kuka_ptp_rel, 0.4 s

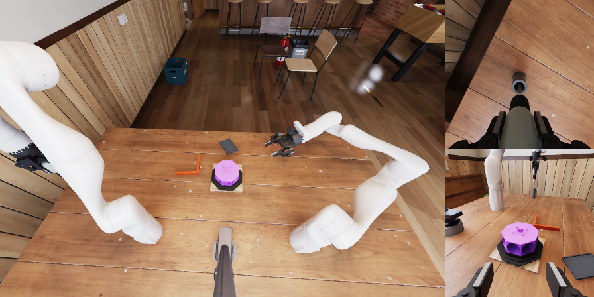R joints -56 93 -90 95 24 73 83, 431 -215 176, -32 89 -33, 94 34 0, 63. L joints -30 26 53 96 -22 70 58, 237 721 240, 0 -1 -100, 50 -87 0, 34. Camera -85 4 819, 62 3 -79, 5 -100 0

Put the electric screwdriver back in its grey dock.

L: PTP_REL {A1 -1.55, A2 3.16, A3 -1.88, A4 4.38, A5 -3.22, A6 -6.41, A7 2.77}
L: GRIP(24.4)
